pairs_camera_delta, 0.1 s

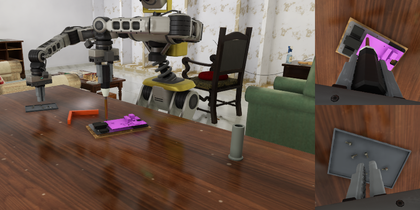R -571 -29 1450, -1 96 27, -58 22 -79, 8. L -209 -102 1177, -1 96 28, 73 -18 66, 34. Base. Camera 1194, 2 -96 -28

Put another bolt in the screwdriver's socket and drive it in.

R: position x=-1 y=+6 z=+2 rotation rx=+0.0 ry=-2.2 rz=-0.6 grip=+1 | L: position x=+1 y=+0 z=+0 grip=-33 | base forward=+0 left=+0 turn_left=+0.0
